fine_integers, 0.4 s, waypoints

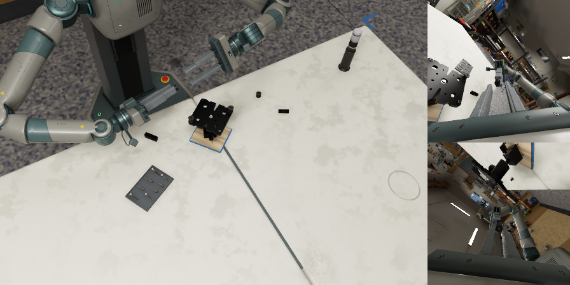R 502 -88 975, -2 100 7, -85 2 -53, 19. L 505 -8 991, -1 -98 -18, -50 -15 85, 36. Base. Camera 1321 -527 2128, -42 32 -85, 59 81 1
50219,-8816,97463,-13646,7412,8254,1882,50480,-845,99085,16997,-4637,3761,3564,0,0,0

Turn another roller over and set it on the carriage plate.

50497,-6858,98267,-12663,7247,8659,773,50390,-803,99104,16996,-4625,3750,3564,2,-1,-6
